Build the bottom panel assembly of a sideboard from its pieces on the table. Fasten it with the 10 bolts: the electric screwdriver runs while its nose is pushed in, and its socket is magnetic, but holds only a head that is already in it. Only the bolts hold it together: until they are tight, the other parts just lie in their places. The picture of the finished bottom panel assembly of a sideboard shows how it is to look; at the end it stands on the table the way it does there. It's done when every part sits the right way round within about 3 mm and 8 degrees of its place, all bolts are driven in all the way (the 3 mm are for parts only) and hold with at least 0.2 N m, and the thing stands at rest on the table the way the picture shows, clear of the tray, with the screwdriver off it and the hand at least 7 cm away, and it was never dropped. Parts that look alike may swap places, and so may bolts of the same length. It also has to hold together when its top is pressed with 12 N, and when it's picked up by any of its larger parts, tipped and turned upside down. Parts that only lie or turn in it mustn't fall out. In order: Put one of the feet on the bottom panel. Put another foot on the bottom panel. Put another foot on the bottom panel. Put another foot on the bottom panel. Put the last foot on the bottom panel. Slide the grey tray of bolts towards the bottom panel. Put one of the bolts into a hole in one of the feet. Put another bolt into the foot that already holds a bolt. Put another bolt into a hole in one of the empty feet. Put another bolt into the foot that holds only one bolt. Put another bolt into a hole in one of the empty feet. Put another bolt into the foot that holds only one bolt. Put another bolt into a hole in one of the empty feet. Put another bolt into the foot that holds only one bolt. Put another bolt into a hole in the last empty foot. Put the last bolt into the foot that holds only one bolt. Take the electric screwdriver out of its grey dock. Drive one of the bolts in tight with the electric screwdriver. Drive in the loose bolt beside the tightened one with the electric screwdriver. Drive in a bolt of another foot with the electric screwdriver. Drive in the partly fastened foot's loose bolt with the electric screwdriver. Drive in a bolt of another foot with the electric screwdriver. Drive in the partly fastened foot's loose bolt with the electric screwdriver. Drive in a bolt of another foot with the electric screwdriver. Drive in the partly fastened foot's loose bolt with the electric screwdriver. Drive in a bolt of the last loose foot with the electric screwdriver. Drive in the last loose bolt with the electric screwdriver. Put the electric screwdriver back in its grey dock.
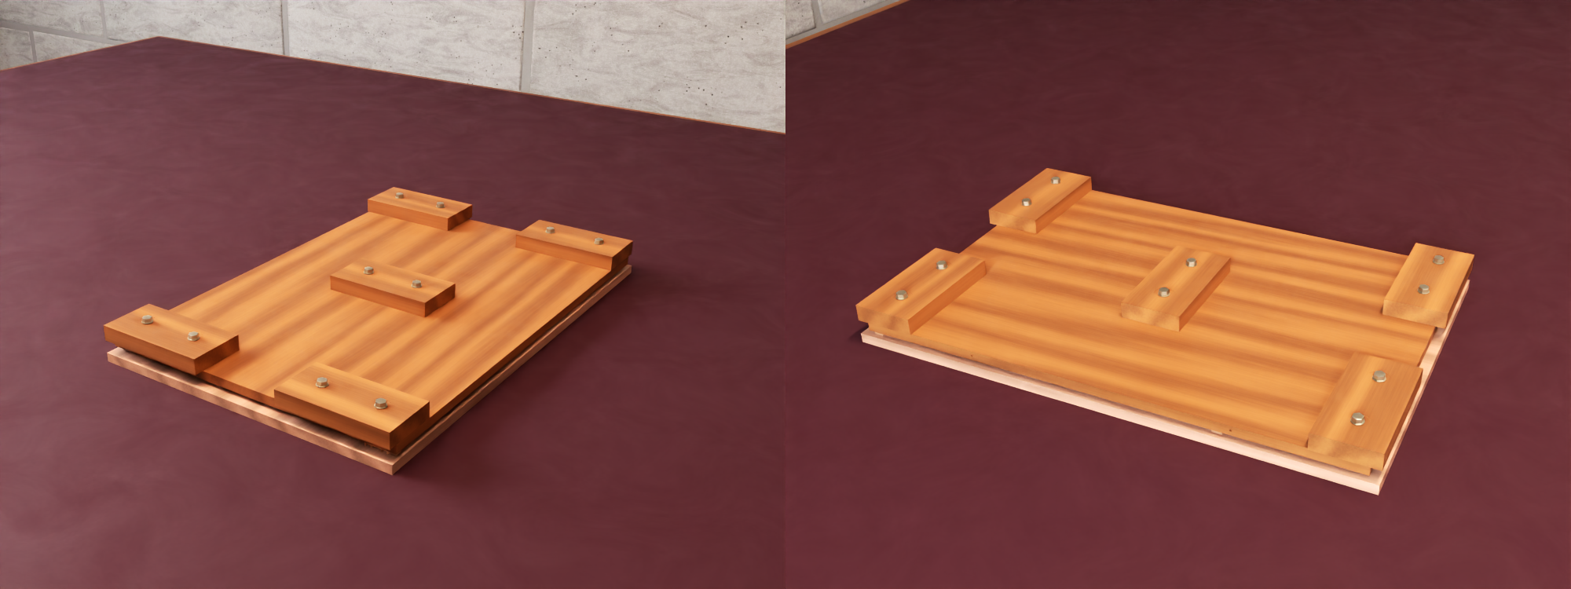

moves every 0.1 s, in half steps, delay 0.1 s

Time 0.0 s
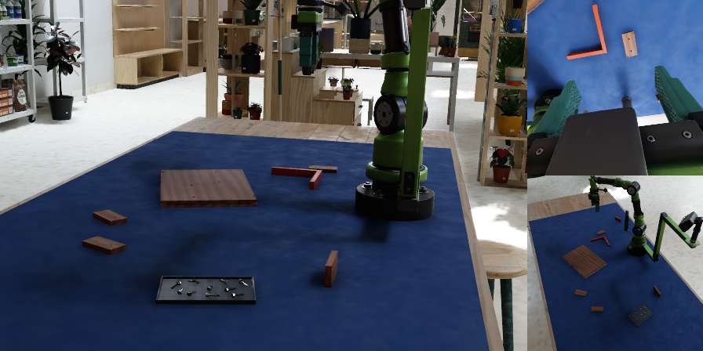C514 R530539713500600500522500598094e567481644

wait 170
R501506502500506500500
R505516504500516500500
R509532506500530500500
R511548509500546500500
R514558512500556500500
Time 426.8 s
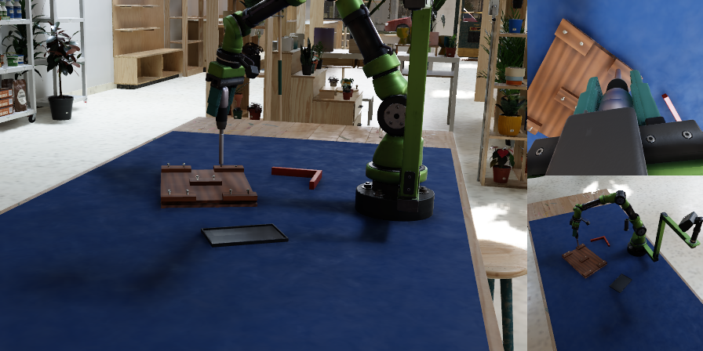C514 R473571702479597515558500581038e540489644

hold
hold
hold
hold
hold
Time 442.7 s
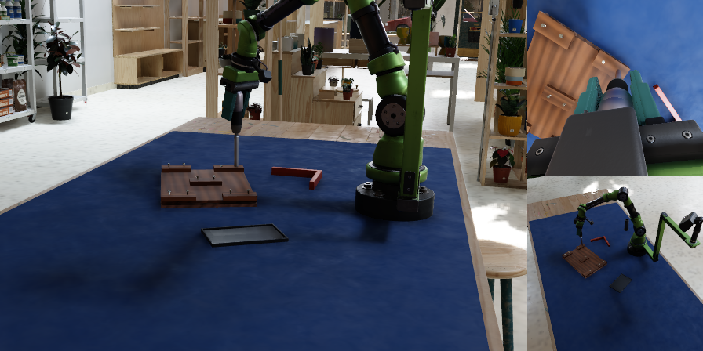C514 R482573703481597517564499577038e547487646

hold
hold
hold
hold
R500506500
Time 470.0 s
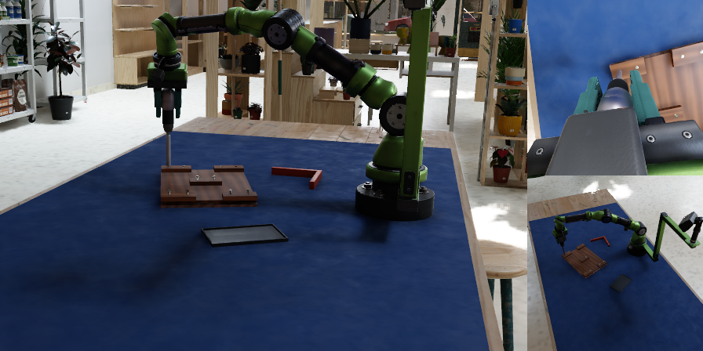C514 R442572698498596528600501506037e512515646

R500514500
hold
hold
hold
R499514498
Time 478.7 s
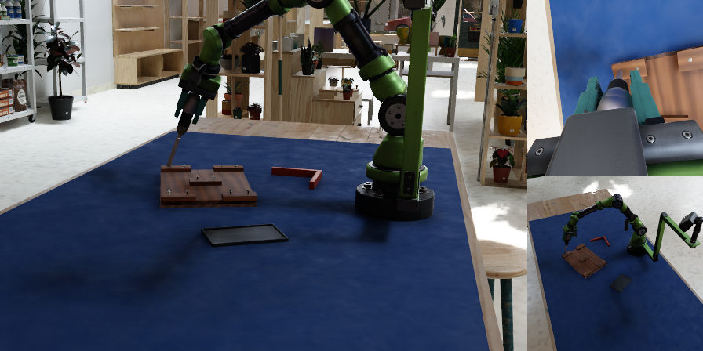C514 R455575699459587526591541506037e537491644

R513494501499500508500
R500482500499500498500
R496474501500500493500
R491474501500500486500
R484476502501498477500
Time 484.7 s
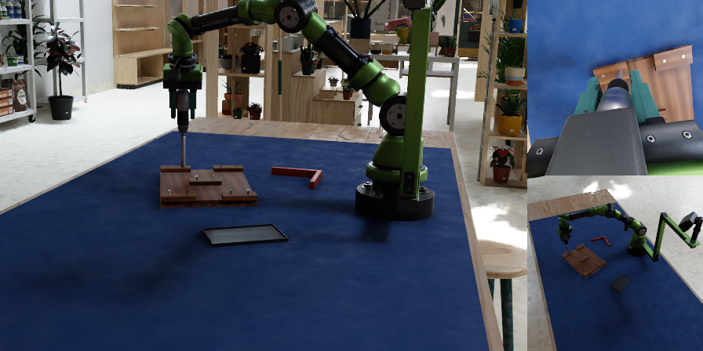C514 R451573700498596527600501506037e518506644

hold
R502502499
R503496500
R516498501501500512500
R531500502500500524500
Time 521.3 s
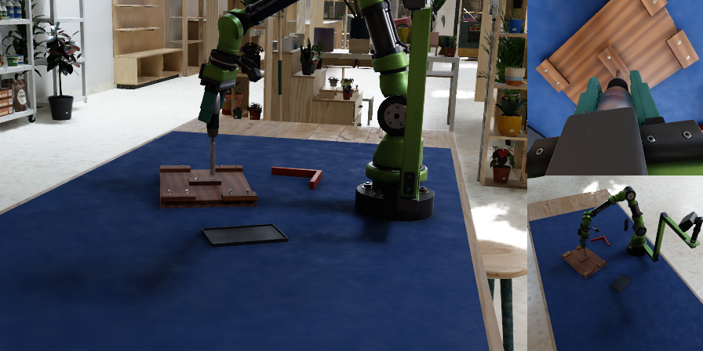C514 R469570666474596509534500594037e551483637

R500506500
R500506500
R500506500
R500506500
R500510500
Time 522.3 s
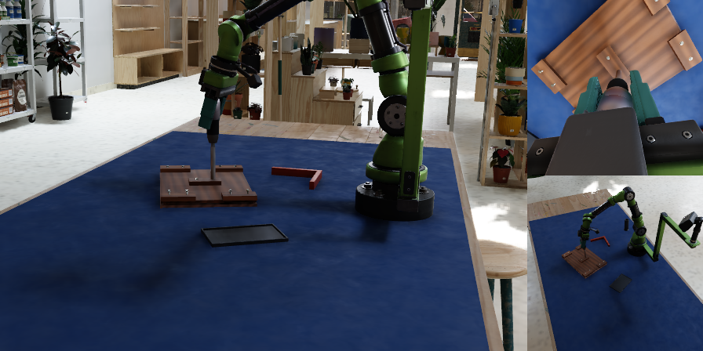C514 R469573666474596509532500595037e550484637

hold
hold
hold
hold
hold
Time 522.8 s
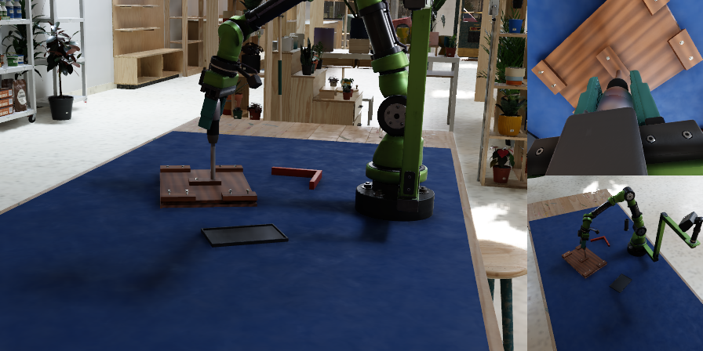C514 R469573666474596509534500594037e550484637

hold
hold
hold
hold
hold
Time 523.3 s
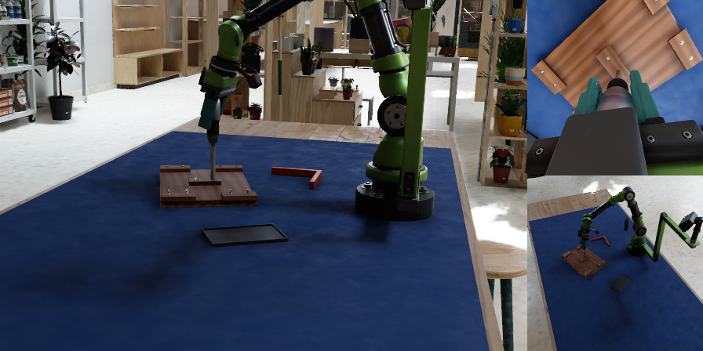C514 R469573666474596509534500594037e550484637

hold
R500506500
R500500500
R499494496504500499500
R493498483514500495500
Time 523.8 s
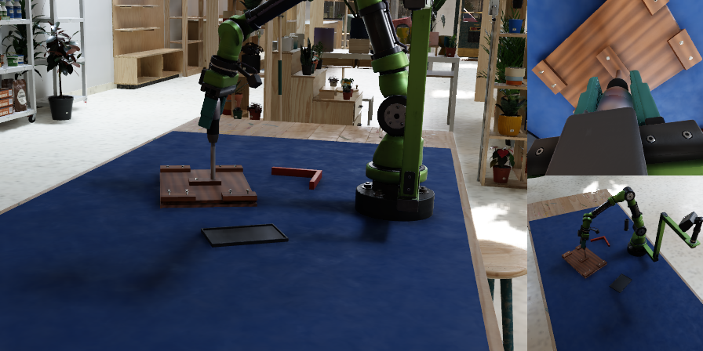C514 R469572666474596509534500594037e551484637

R489502471523500491500
R487504465527500490500
R487504465527500490500
R487508468526498489500
R488510469526500489500
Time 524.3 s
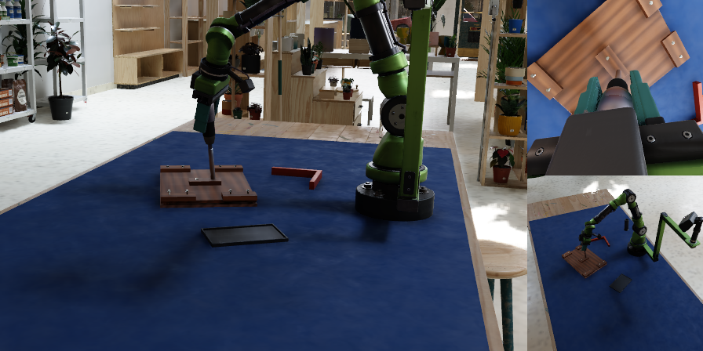C514 R467573658483592534532472590037e545485630

R489512471526500491500
R489510474524498493500
R492496486514498495500
R498482497502500499500
R498474504494500502500
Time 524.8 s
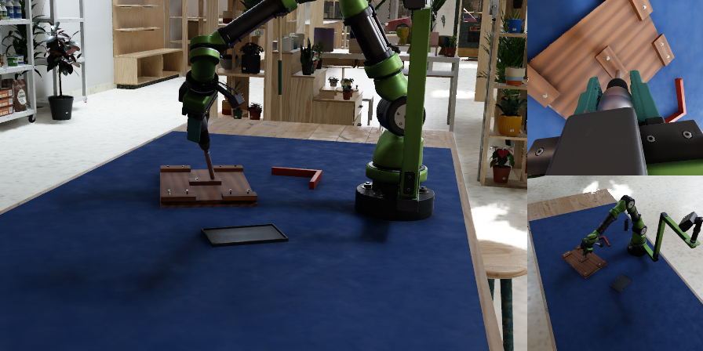C514 R464574652489584552530452583037e539488624

R498474511489498505500
R497476524480498507500
R496480532473498510500
R492482537468498513500
R491484539468498513500
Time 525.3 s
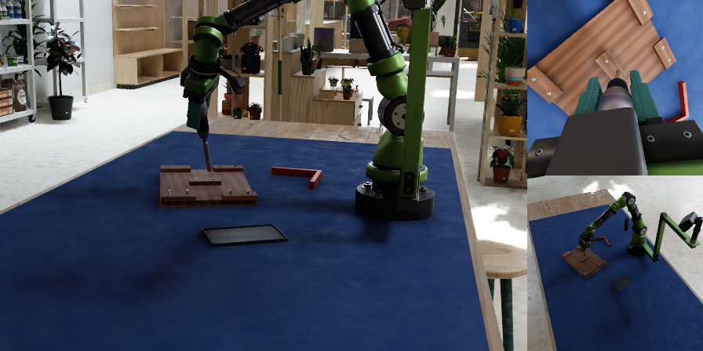C514 R463568658483592536531471590037e545485631

R494488539469498512500
R497496537471496511500
R497498530479498508500
R498500518486500505500
hold
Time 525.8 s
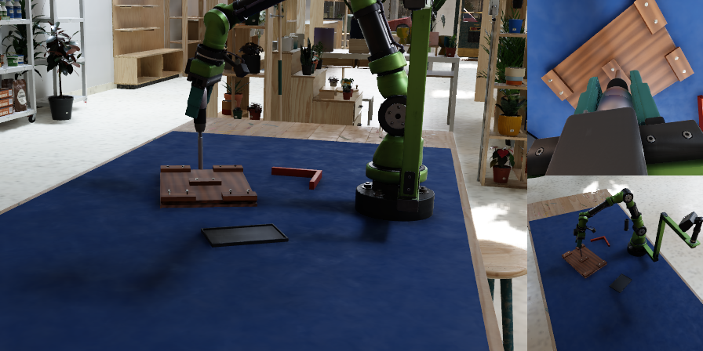C514 R462566667474596512531497595037e546485638

R500500503498500501500
hold
hold
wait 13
R499500496
R496504488
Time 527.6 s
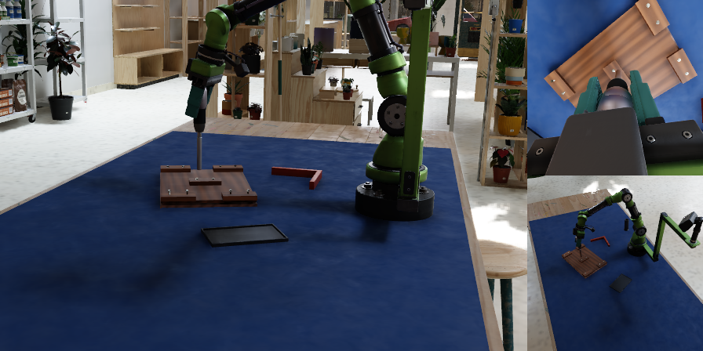C514 R461567667473596509531500595037e546485639

R494510485
R496512488
R498512494
R499510498
R500508500
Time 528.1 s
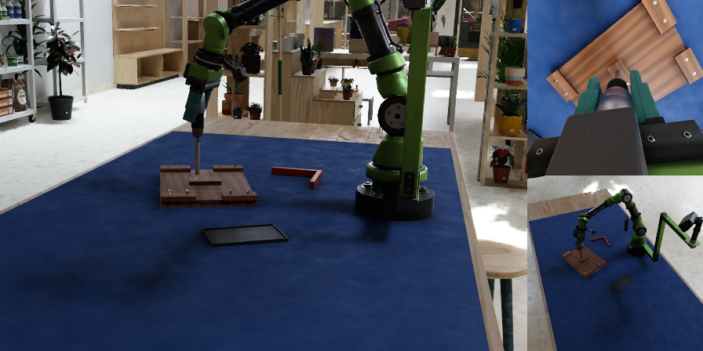C514 R460570665473596509530500595037e545486638

R500506500
R500506500
R500506500
R500506500
R502510499
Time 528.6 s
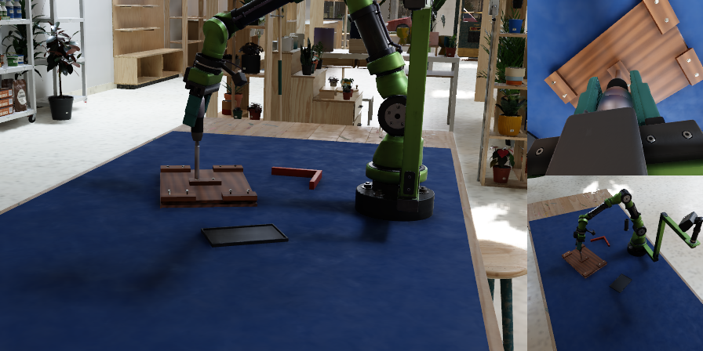C514 R460571665473596509530500595037e544486638

R502514499
R502514499
R500514500
hold
hold
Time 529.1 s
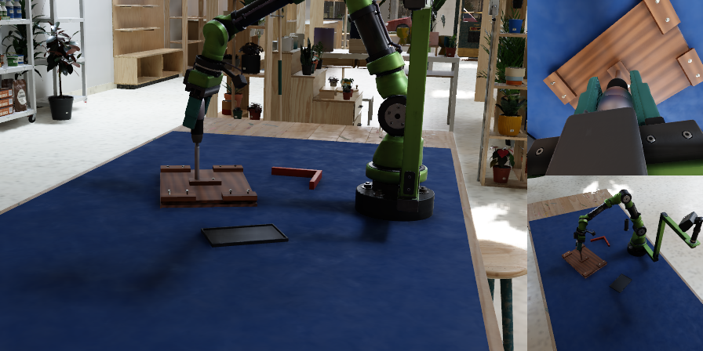C514 R460573665473596509530499596037e544486639

hold
hold
hold
hold
hold
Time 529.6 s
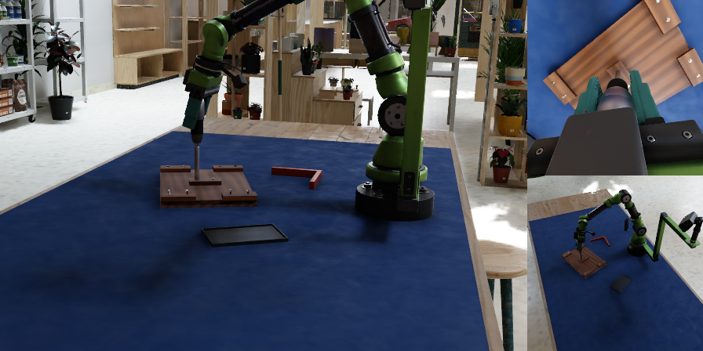C514 R460573665473596509530500595037e544486639

hold
hold
hold
hold
hold
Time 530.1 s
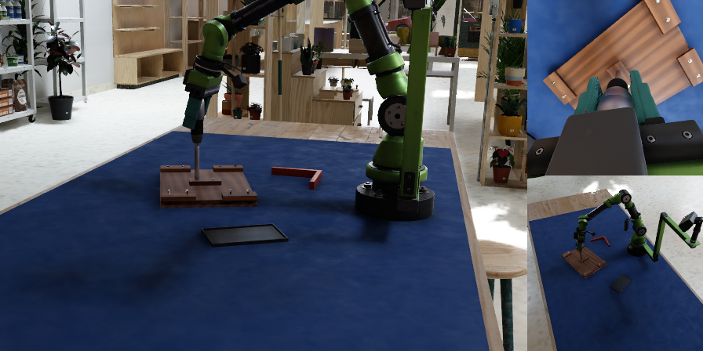C514 R460573665473596509530500595037e544486639

hold
hold
hold
hold
hold
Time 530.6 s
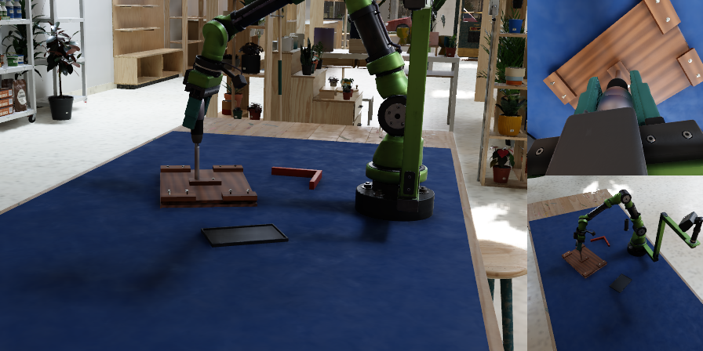C514 R460573665473596509530500595037e544486639

hold
hold
hold
hold
hold
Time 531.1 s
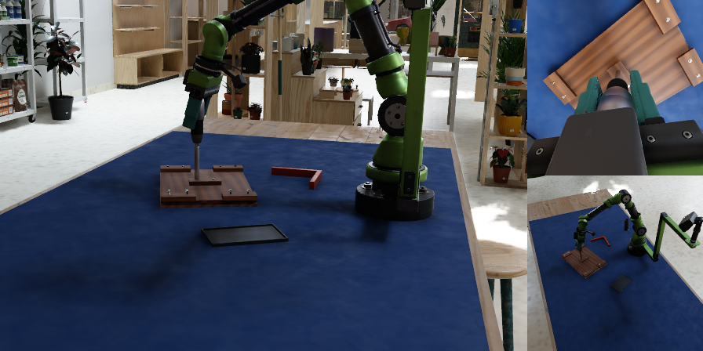C514 R460573665473596509530500595037e544486639

hold
hold
hold
hold
hold
hold
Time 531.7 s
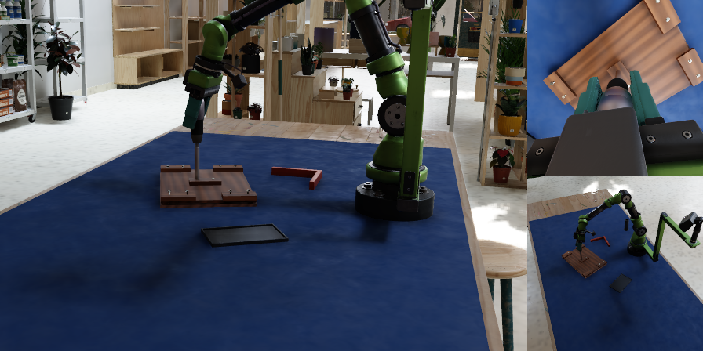C514 R460573665473596509530500595037e544486639

hold
hold
hold
hold
hold
hold
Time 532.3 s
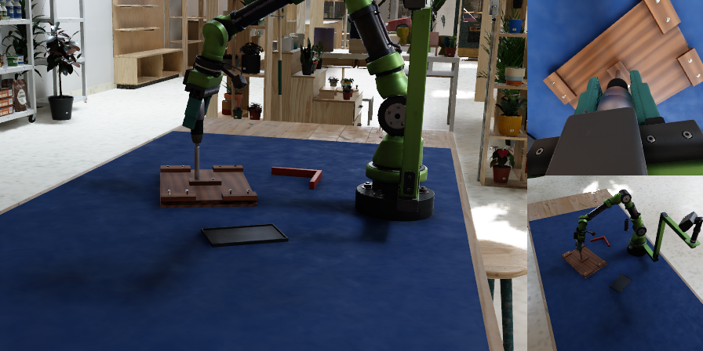C514 R460573665473596509530500595037e544486639

hold
hold
hold
hold
hold
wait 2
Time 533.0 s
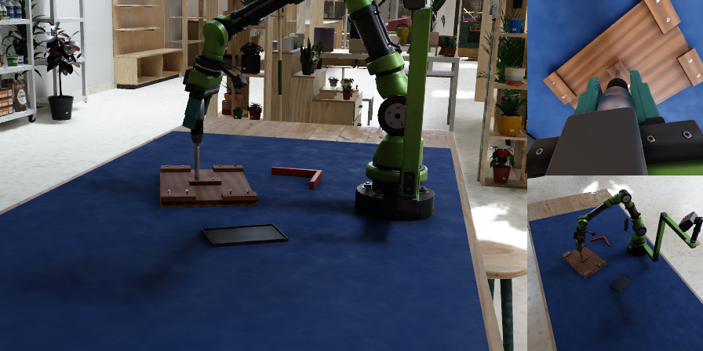C514 R460573665473596509530500595037e544486639

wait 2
R502506499
R502498499
R500496493505500497500
R495500479517500493500
R491502470525500490500
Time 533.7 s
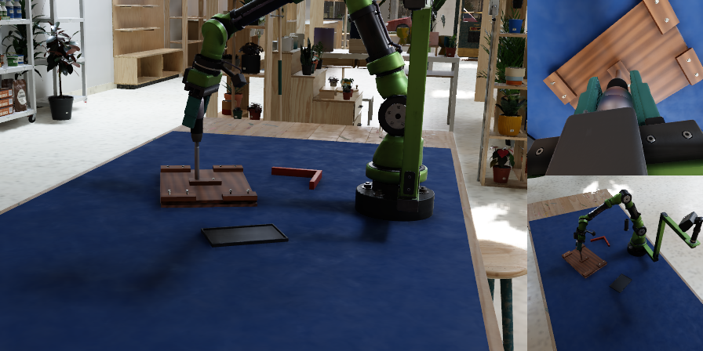C514 R460572662475596516530493595037e543486636

R491504467527500490500
R490506468527500490500
R490508468528500487500
R490512468529500489500
R491514470527498490500
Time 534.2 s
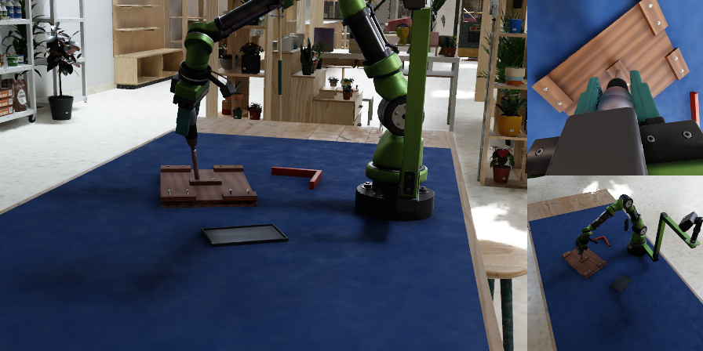C514 R457574653484589543529463588037e536489626

R491506477521498492500
R495492489510500497500
R497480495500500500500
R498474494496496501500
R494474485490492503500
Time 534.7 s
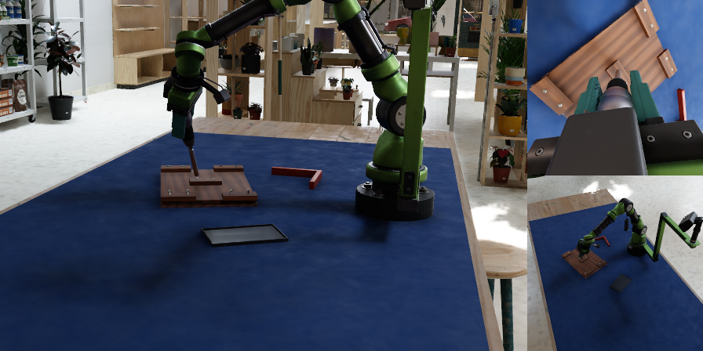C514 R456572650486585550526454585037e535491622

R489478474482488506500
R484482467477484506500
R483486463475482506500
R484488460472482505500
R485490462472482505500
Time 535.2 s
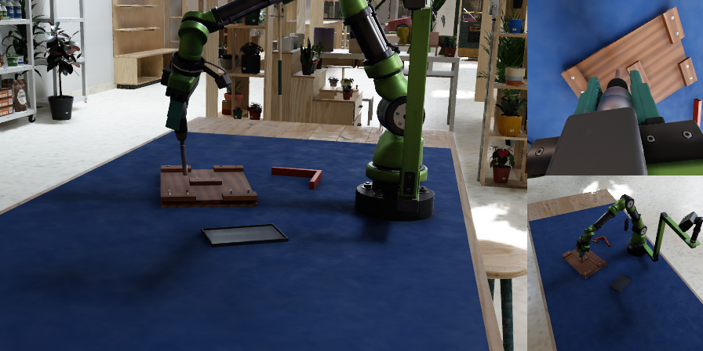C514 R452567641476593527514475596037e539488627

R486492463473482504500
R487494465475484503500
R490498468478486503500
R493500476484490502500
R497500485490494500500
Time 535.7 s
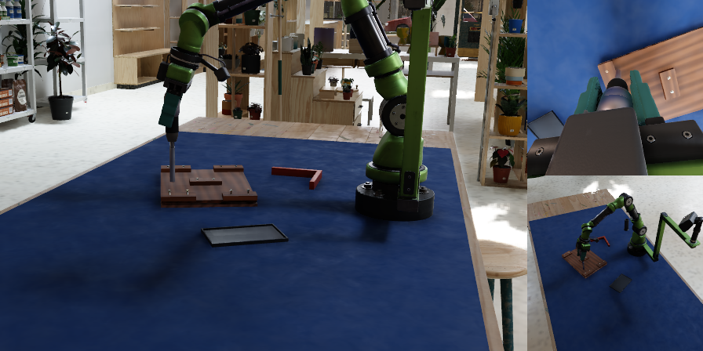C514 R449566632471596504501496600037e540488630

hold
hold
hold
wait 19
R500504493
R497508482
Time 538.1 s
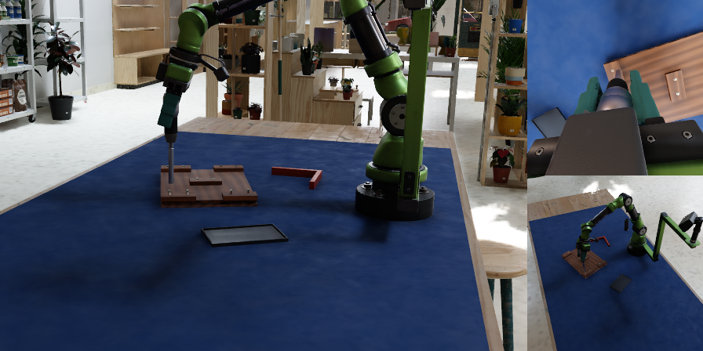C514 R449567631471596501500499600037e539488631

R497510482
R498508487
R498508494
R499506498
R500504500
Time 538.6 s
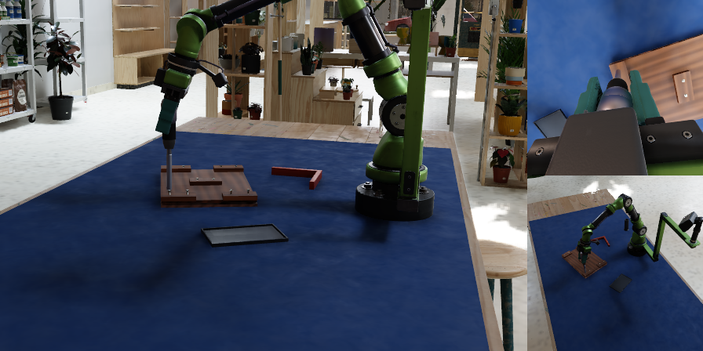C514 R448570627471596501500499600037e538489630

R501502502
R501502502
R501502502
R500504500
R500506500
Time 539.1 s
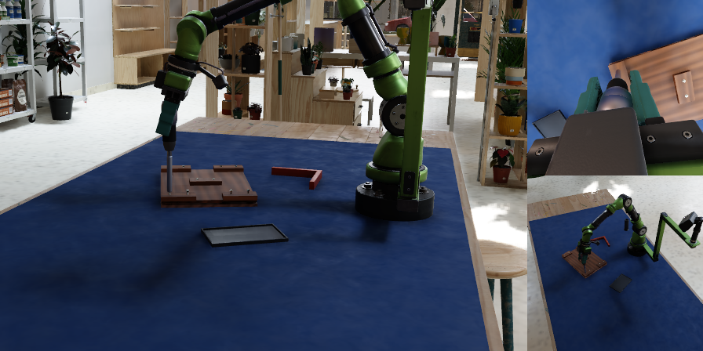C514 R448570628471596501500499600037e538489630

hold
R500508500
hold
hold
hold
hold
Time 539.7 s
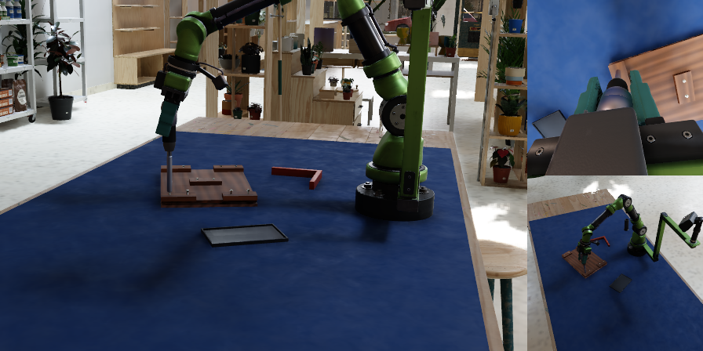C514 R448571628472596501500499600037e538489630

hold
hold
hold
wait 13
R500508500
R500510500
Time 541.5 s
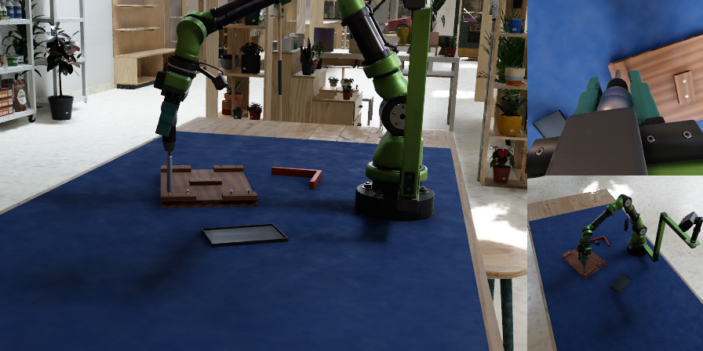C514 R448571628472596501500499600037e538489630

R500512500
R500512500
hold
R500512500
hold
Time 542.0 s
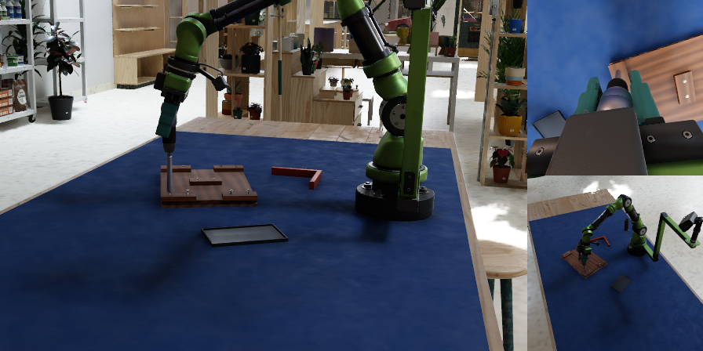C514 R448571628472596501500499600037e537489630

R502512499
R502512499
R500512500
R500514500
hold
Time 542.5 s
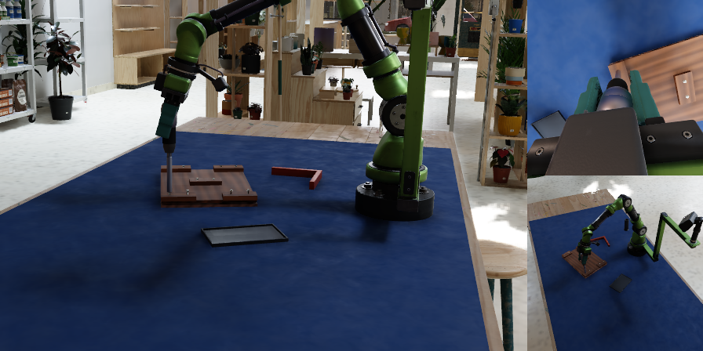C514 R448572627472596501500499600037e537489630

hold
hold
hold
hold
hold
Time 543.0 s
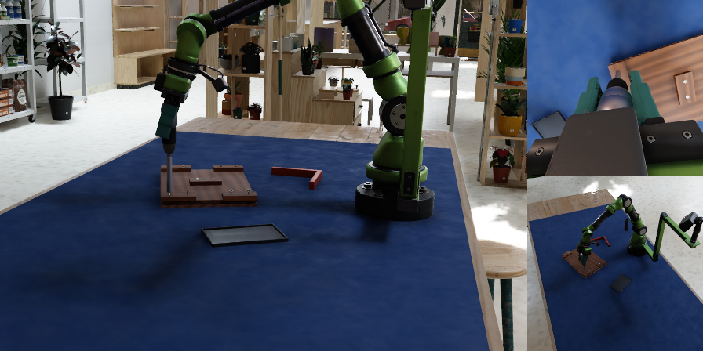C514 R448572627472596501500499600037e537489630

hold
R500514500
hold
hold
hold
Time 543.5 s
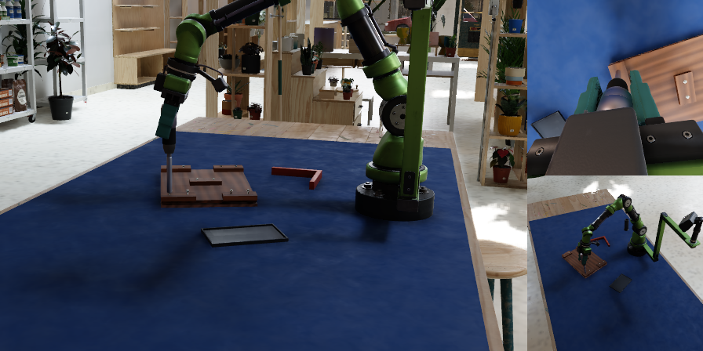C514 R448572627472596501500499600037e537489630

hold
hold
R502514499
hold
hold
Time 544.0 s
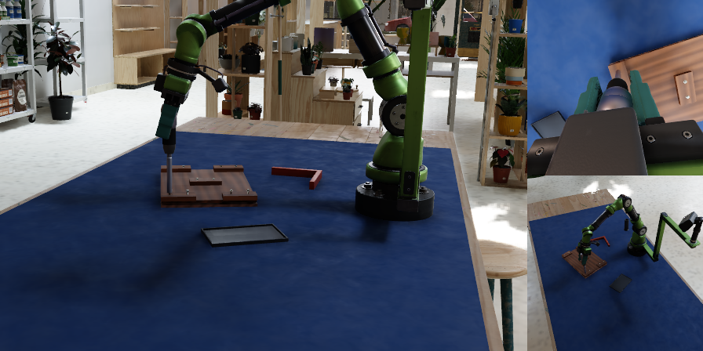C514 R448572627471596501500499600037e537489630

hold
hold
hold
R500514500
hold
